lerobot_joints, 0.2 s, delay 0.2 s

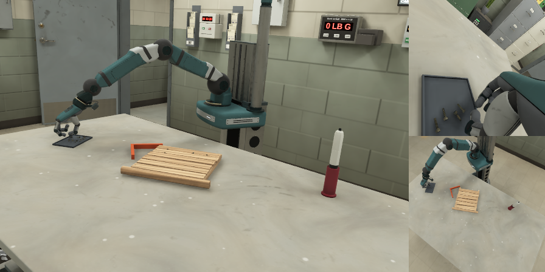R joints -2 56 67 19 -2, 791 42 17, 0 -2 -100, 100 7 0, 1, tips 18 35 105, 18 59 107, 6 44 73. Torso joints 508. Base. Camera 905 1599 501, -42 -86 -29, -90 42 6
{"j1.pos": -2.2, "j2.pos": 56.1, "j3.pos": 67.4, "j4.pos": 19.4, "j5.pos": -2.0, "grip.pos": 1, "thumb_x.pos": 17.7, "thumb_y.pos": 35.3, "thumb_z.pos": 104.9, "index_x.pos": 18.3, "index_y.pos": 59.0, "index_z.pos": 107.1, "middle_x.pos": 6.3, "middle_y.pos": 43.6, "middle_z.pos": 73.2, "t1.pos": 507.7, "forward.pos": 0.0, "left.pos": 0.0, "turn_left.pos": 0.0}

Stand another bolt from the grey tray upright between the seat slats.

{"j1.pos": -2.2, "j2.pos": 56.0, "j3.pos": 67.5, "j4.pos": 19.4, "j5.pos": -2.0, "grip.pos": 0, "thumb_x.pos": 18.4, "thumb_y.pos": 46.8, "thumb_z.pos": 99.4, "index_x.pos": 20.2, "index_y.pos": 48.8, "index_z.pos": 101.5, "middle_x.pos": 6.4, "middle_y.pos": 43.5, "middle_z.pos": 71.0, "t1.pos": 507.7, "forward.pos": 0.0, "left.pos": 0.0, "turn_left.pos": 0.0}
